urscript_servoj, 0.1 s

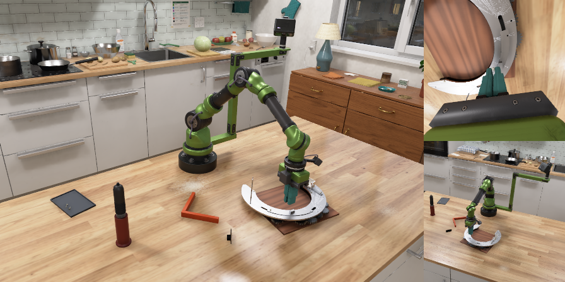R joints -16 41 -21 82 -3 71 68, 497 26 84, 0 1 -100, 100 -10 -1, 6. Camera 1101 -796 747, -71 56 -42, 61 79 3
servoj([-0.2817, 0.7156, -0.3611, 1.4229, -0.0534, 1.2407, 1.1833])
rq_move(239)

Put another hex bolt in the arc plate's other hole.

servoj([-0.1943, 0.7537, -0.2597, 1.3351, -0.0468, 1.2988, 0.9356])
rq_move(255)
